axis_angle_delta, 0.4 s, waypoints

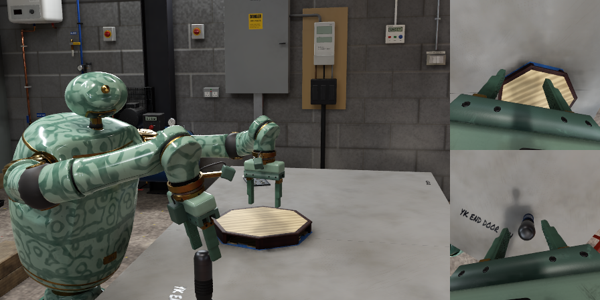R 668 -300 985, 13 23 -97, 87 -49 0, 62. L 555 239 919, 0 -1 -100, -100 1 0, 75. Base. Camera 1178 -1156 1373, -46 86 -19, 88 47 -2

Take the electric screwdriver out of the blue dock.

right position: 0.0 -0.3 -5.3; rotation: 0.19 -0.98 -0.03 0.2
left position: 0.0 0.0 0.0; rotation: 0.70 -0.06 0.71 0.1
base: 0.0 0.0 0.0
